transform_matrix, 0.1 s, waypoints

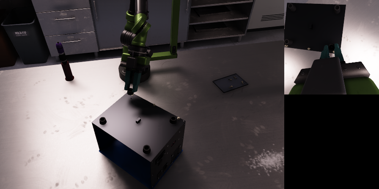R 365 -40 987, 47 -27 -84, -50 -87 0, 21. Camera 1039 -63 1587, -72 7 -69, 13 99 -4
matrix: 0.728 -0.501 0.467 0.365 -0.424 -0.865 -0.267 -0.040 0.538 -0.004 -0.843 0.987; gripper: 0.021

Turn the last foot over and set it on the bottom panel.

matrix: 0.734 -0.499 0.461 0.365 -0.427 -0.866 -0.259 -0.040 0.528 -0.007 -0.849 0.982; gripper: 0.000
